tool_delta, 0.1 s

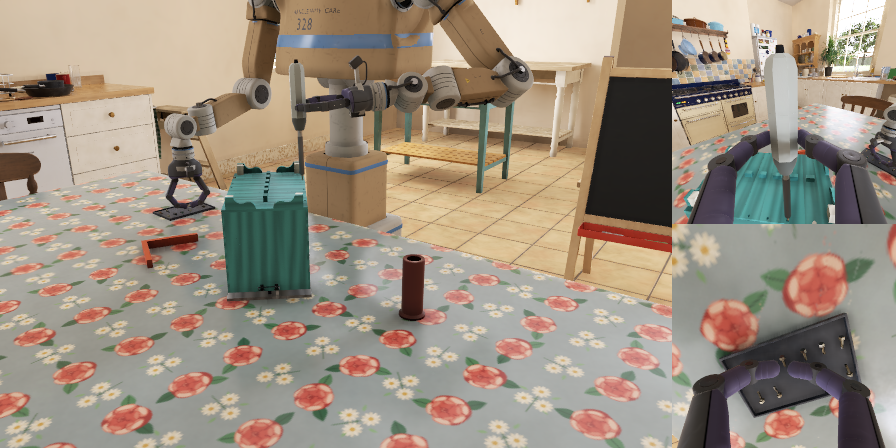R -428 483 1516, 0 100 0, -92 0 -39, 7, tips 0 -12 130, 0 11 130. L -74 152 1165, -98 8 -20, -20 0 98, 23, tips 0 20 145, 0 -19 146. Base. Camera 494, 0 33 94, 100 1 0

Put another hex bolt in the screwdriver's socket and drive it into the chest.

R500500500500500500501t500500500i500500500 L500499500500500500485t500474489i500539476
